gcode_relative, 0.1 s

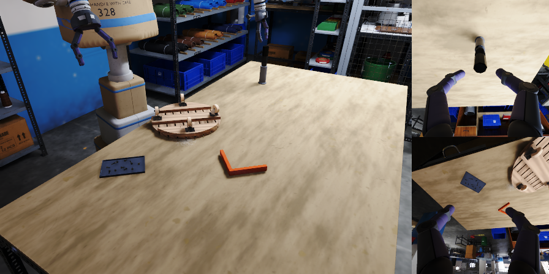R 435 -270 340, 42 0 -91, 0 100 0, 99, tips 0 -58 146, 0 57 147. L 379 690 255, 22 6 -97, -27 96 0, 59, tips 0 38 146, 0 -37 146. Base. Camera 1388 -650 606, -64 57 -51, 67 74 0

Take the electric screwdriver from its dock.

T1 G91 G1 X0.0 Y0.0 Z0.0 A0.0 B0.0 C0.0 S99.2
T2 G91 G1 X0.5 Y0.4 Z-2.9 A-0.2 B-0.2 C-1.0 S59.2
